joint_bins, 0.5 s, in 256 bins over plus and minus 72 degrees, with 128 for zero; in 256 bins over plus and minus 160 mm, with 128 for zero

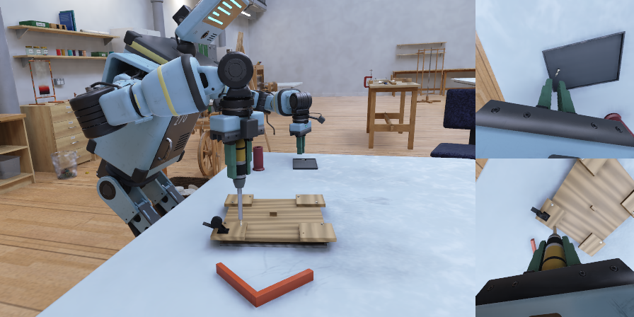R joints 96 75 -52 93 -95 105 -134, 471 -514 176, -2 1 -100, 51 86 0, 30. L joints 89 47 -63 105 70 -98 -145, 500 257 42, 0 1 -100, -29 -96 -1, 12. Torso joints 365. Base. Camera 694 -1209 385, -30 92 -24, 95 30 -4

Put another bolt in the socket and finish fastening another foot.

126 128 127 129 128 125 129 1 128 128 128 128 128 128 128 28 128 128 128 128
